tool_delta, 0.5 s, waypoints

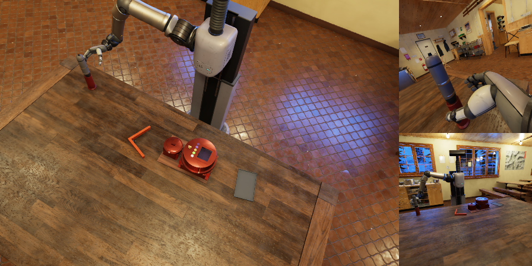R -482 1030 1039, -9 35 -93, -100 -3 8, 70, tips 13 -2 105, 17 81 105, 3 81 105, -11 80 103. Base. Camera 1168, 9 85 52, 100 -10 0

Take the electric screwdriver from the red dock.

R514511517496514505500t500500500i500500500m500500500r500500500 B500500500
